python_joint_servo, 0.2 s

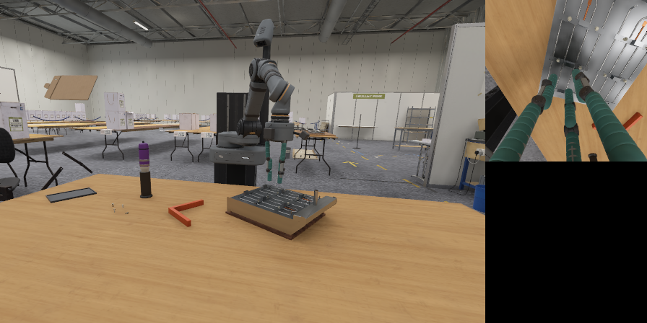R joints -50 24 23 102 -17 64 70, 478 277 872, -1 0 -100, 88 48 -1, 34. Torso joints 648. Base. Camera 1297 303 1086, -97 -18 -19, -19 98 2
arm.servo_j([-0.874, 0.415, 0.407, 1.789, -0.303, 1.115, 1.222])
arm.gripper.move(0.034)
torso.move(0.648)
base.move(0.000, 0.000, 0.000)

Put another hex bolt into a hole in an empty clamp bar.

arm.servo_j([-0.802, 0.447, 0.375, 1.843, -0.298, 1.091, 1.127])
